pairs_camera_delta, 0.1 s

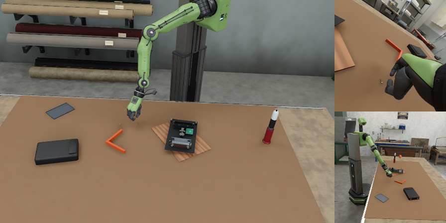R -191 44 1857, -6 80 59, -49 49 -72, 3, tips 18 34 107, 18 60 107, 6 44 74, -10 41 66. Base. Camera 1953, 4 -80 -60

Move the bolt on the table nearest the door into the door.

position x=+7 y=+13 z=+7 rotation rx=-1.5 ry=+1.2 rz=+1.1 grip=+1 thumb thumb_x=+0 thumb_y=+0 thumb_z=+0 index index_x=+0 index_y=+0 index_z=+0 middle middle_x=+0 middle_y=+0 middle_z=+0 ring ring_x=+0 ring_y=+0 ring_z=+0 | base forward=+0 left=+0 turn_left=+0.0
